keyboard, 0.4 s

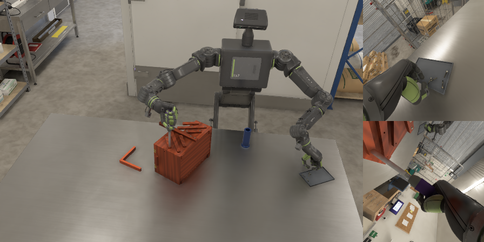R -36 972 1252, 10 13 -99, 99 10 11, 0, tips 35 63 103, 20 37 69, 5 36 68, -9 33 63, -21 37 55. L 678 1308 1344, -3 99 -10, -93 0 37, 1, tips 18 -35 106, 18 -58 108, 7 -43 74, -10 -40 66, -22 -39 60. Base. Camera 2090, 1 60 80, 100 -1 0

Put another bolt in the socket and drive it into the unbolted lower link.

R> a1 r11 w1 little -1 0 -1
